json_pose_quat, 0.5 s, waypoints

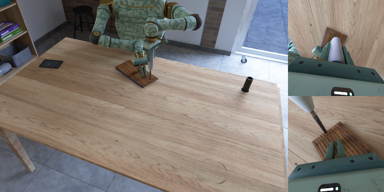R 505 103 31, 71 32 -64, 41 -91 0, 10. L 543 152 197, 0 0 -100, 88 -48 0, 36. Base. Camera 1688 298 948, -72 -12 -68, -17 99 1
{"right": {"position": [0.505, 0.103, 0.031], "rotation": [0.089, -0.884, -0.189, -0.418], "gripper": 0.010}, "left": {"position": [0.543, 0.152, 0.197], "rotation": [0.001, 0.859, 0.512, -0.002], "gripper": 0.036}, "base": [0.000, 0.000, 0.000]}

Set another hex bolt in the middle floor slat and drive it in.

{"left": {"position": [0.542, 0.151, 0.192], "gripper": 0.026}}
